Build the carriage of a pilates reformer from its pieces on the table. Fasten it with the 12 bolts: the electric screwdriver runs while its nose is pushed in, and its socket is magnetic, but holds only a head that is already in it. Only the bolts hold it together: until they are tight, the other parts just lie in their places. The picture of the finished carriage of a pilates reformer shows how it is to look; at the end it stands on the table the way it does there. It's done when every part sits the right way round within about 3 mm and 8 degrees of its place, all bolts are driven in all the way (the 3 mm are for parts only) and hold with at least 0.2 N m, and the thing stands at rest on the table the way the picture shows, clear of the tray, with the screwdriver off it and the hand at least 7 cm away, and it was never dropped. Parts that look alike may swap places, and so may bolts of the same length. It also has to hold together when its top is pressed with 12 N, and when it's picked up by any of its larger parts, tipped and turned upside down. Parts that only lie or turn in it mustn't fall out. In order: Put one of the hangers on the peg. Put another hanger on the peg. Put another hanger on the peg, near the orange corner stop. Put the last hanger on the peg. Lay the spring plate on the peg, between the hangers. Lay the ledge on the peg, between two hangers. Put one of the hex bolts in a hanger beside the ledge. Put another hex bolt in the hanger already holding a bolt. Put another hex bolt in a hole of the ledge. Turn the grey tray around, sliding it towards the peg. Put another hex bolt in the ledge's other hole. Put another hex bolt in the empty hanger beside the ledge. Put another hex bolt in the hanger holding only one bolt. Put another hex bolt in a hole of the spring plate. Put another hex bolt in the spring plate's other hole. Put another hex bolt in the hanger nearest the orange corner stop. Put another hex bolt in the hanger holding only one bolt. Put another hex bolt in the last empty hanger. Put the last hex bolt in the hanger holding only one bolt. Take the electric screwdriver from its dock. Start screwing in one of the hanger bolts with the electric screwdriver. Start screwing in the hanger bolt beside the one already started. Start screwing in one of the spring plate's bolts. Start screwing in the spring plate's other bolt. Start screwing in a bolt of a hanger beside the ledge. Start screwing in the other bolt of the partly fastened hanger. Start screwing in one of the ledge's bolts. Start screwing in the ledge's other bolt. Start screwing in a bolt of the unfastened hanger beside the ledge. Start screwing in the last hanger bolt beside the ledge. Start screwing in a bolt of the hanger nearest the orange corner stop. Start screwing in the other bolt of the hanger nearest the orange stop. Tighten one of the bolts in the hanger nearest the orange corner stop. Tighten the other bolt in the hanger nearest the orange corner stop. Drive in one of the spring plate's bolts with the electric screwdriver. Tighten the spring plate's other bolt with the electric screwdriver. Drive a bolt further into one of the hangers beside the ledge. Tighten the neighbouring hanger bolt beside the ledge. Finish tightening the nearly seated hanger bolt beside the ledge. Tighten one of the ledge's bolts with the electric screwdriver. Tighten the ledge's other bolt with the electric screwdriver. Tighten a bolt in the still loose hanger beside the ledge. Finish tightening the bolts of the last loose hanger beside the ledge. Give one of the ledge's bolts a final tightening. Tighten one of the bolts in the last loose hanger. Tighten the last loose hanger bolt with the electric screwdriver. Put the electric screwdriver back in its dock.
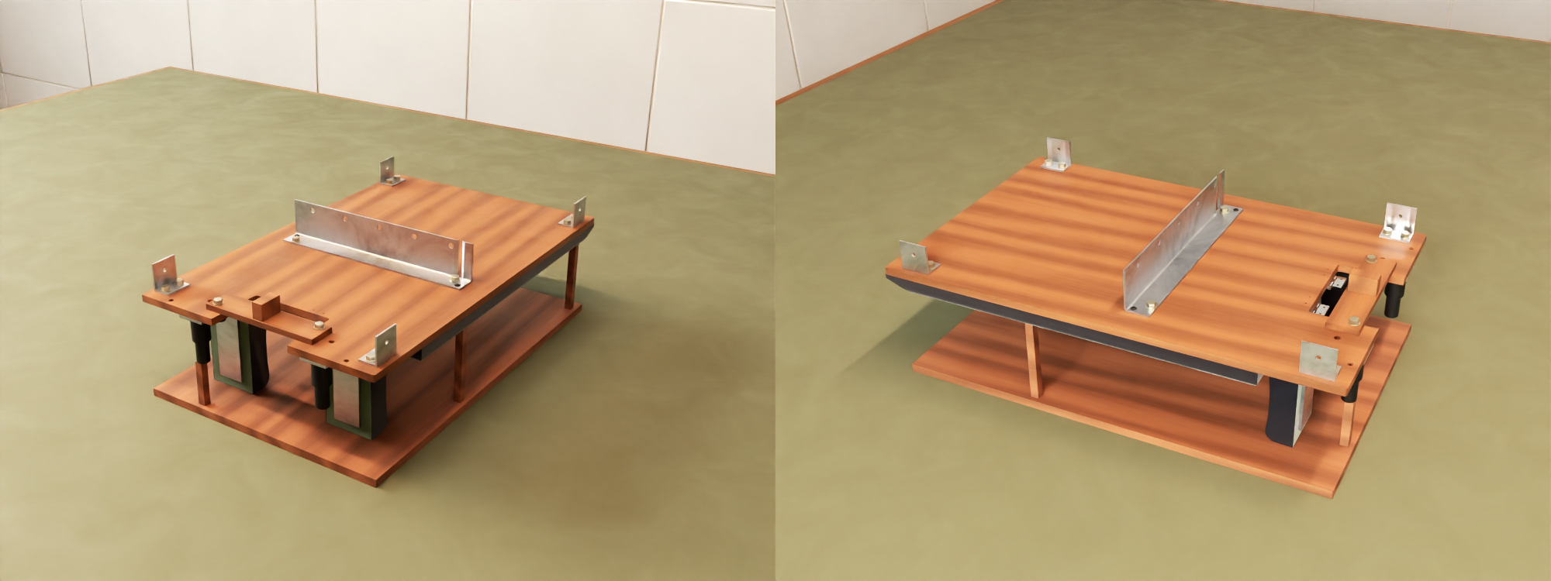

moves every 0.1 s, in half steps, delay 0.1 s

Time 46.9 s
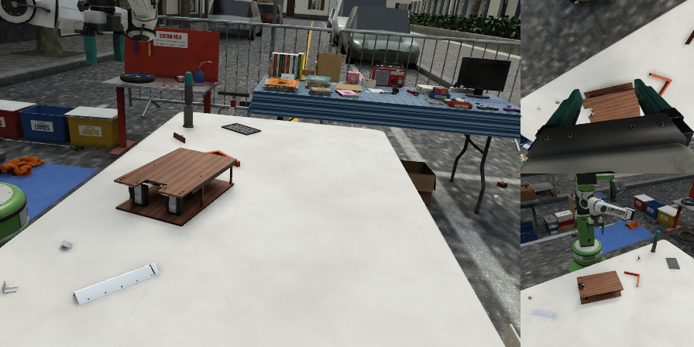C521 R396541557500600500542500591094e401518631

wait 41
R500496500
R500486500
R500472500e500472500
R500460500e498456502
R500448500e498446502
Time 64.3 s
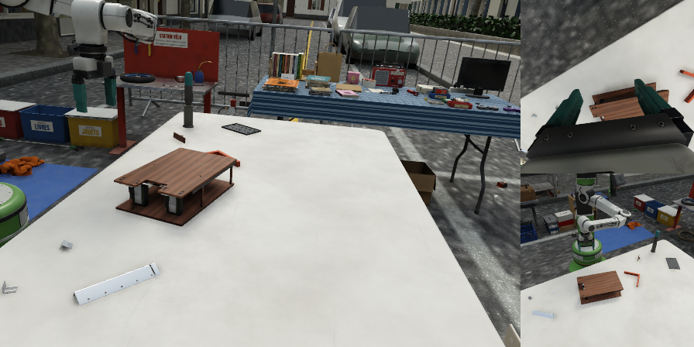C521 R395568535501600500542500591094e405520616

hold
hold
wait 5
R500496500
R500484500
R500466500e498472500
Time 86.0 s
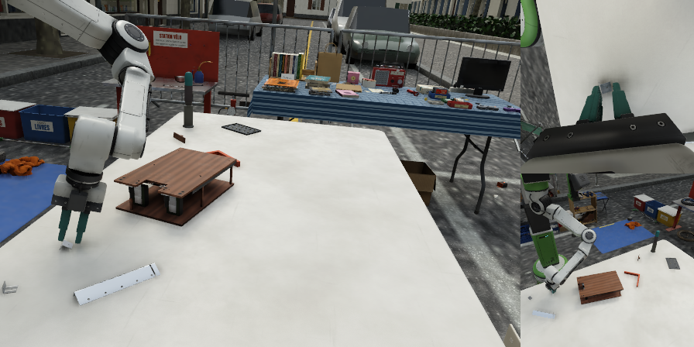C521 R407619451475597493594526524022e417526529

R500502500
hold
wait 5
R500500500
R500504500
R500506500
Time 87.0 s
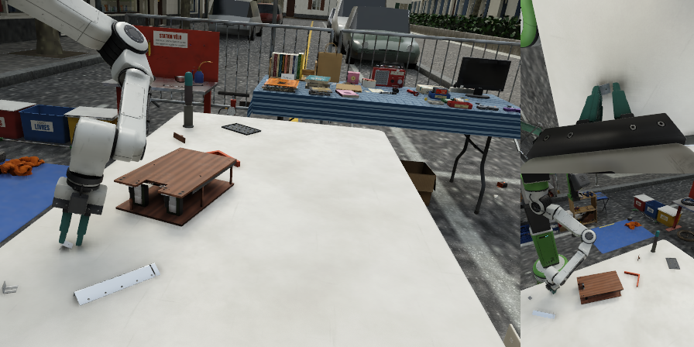C521 R407620451475597493594526524022e417526529

R500504500
R500504500
R500504500502500500500
R500500500500500500500
hold
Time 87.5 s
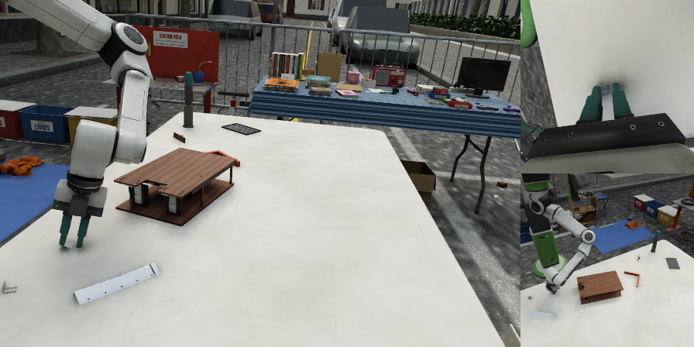C521 R407621451475597494594526524022e417527528

hold
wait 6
R500504500
R500510500
R500512500
R500512500502500498500
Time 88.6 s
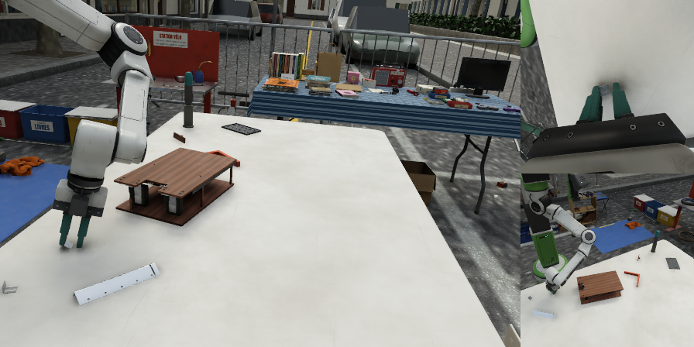C521 R407621451475597493594526524022e416527528

R498510500
R498510500500500498500
R496510499
R494508499
R490508498501500496500
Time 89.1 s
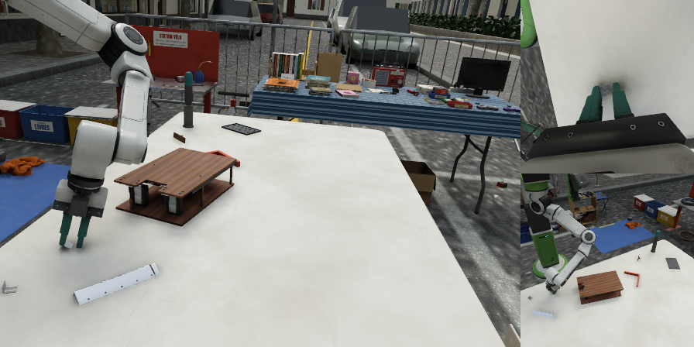C521 R407621451475596493593526524022e416527528

R488508498501500492500
R484506497504500490500
R485504495504500489500
R487504496504500487500
R490504498505500485500
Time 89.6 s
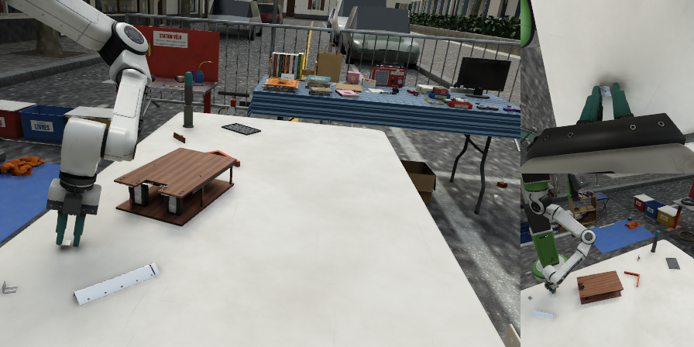C521 R405621450481598495595520525022e417527527

R492506499505500485500
R494504499504500487500
R494504499504500487500
R494502499503500484500
R494500497502500486500
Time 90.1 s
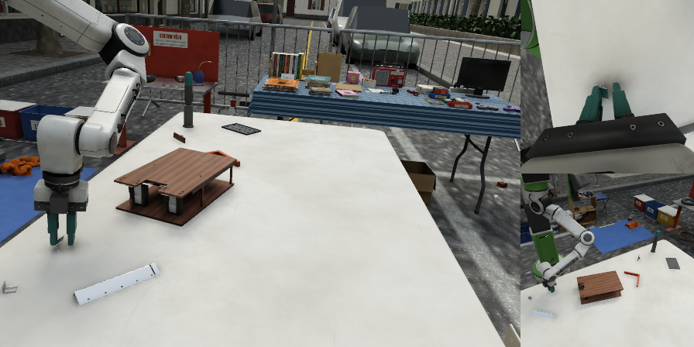C521 R403620450493600499597507525022e418527525

R492500497503500492500
R489498496503500496500
R486498498
R490498498
R496498499
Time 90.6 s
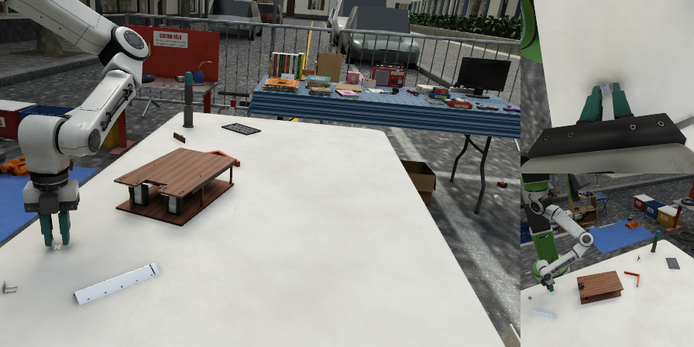C521 R401620449500600500597500525022e418529523

hold
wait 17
R500500500500500500534
R498500500
R496498499
R494502499
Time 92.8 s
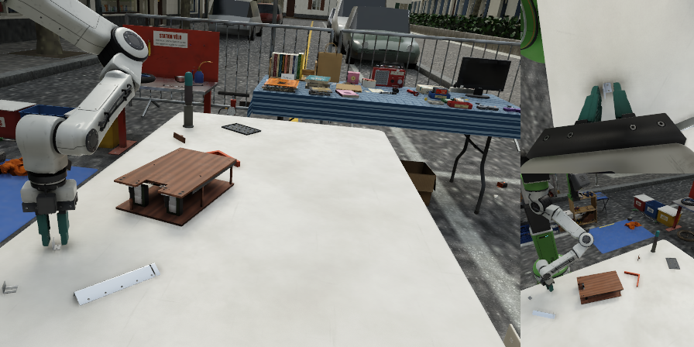C521 R400620449500600500597500525029e418529523

R492506497
R492506497
hold
hold
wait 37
R500500500500502500474
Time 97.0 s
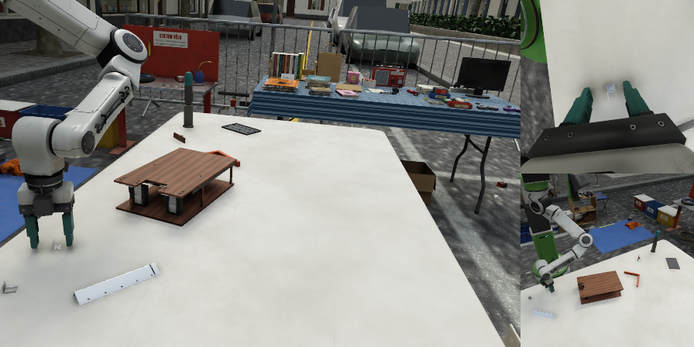C521 R399621448500600500597500525056e417530523

R500502500
hold
R500502498498502500500
R500502498
R500502500
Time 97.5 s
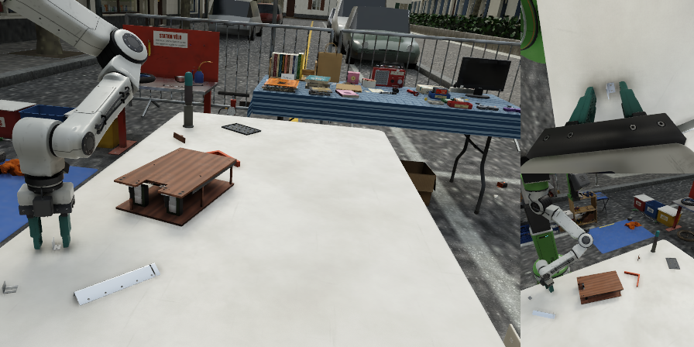C521 R399621448500600500597500524044e417530522

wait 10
R500500500500500500470
hold
hold
hold
hold
hold
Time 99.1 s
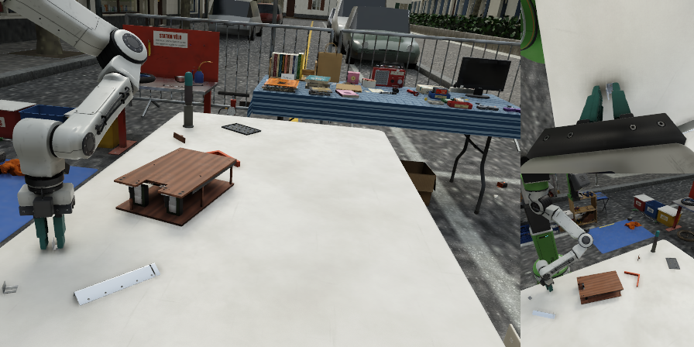C521 R399622448500600500597500523017e417530523

hold
hold
hold
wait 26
R500498500
R500496500
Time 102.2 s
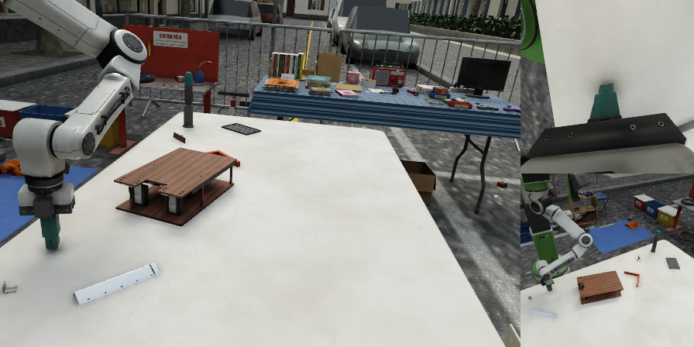C521 R399622448500600500597500523000e417530523

R500492500
R500482500
R500470502e512482500
R500456500
R500446498
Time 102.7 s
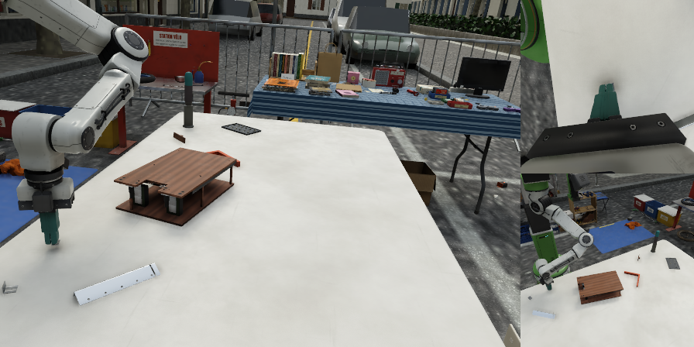C521 R399619448500600500597500523000e419528523

R500440500
R502438502
R502450502
R500464500
R500480500
